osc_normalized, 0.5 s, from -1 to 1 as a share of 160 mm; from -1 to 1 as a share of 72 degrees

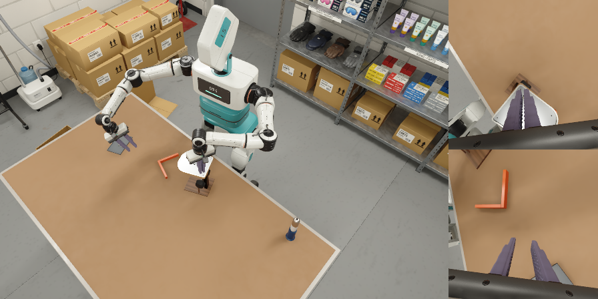R 501 -348 106, -23 29 -93, 77 -53 -36, 36. L 488 155 255, 0 -1 -100, 88 -47 1, 5. Base. Camera 1201 757 1615, -51 -34 -79, -55 84 0

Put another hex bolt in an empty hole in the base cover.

[-0.116, -0.662, -0.162, -0.263, 0.017, -0.311, 0.44, -0.005, 0.066, -0.089, 0.004, 0.002, -0.027, 1.00, 0.000, 0.000, 0.000]
